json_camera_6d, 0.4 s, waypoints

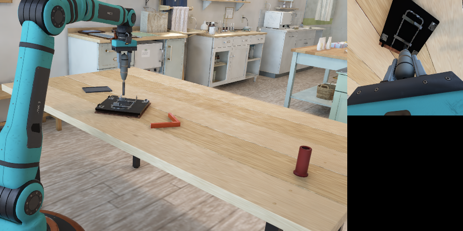R -237 -239 1692, -7 94 32, -84 12 -54, 37. Base. Camera 1297, 7 -94 -32
{"arm": {"position": [-0.237, -0.239, 1.692], "rotation": [0.546, 0.304, -0.781, -0.835, 0.124, -0.536], "gripper": 0.037}, "base": [0.000, 0.000, 0.000]}

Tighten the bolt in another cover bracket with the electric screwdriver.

{"arm": {"position": [-0.267, -0.243, 1.718], "rotation": [0.546, 0.305, -0.780, -0.835, 0.123, -0.537], "gripper": 0.026}, "base": [0.000, 0.000, 0.000]}
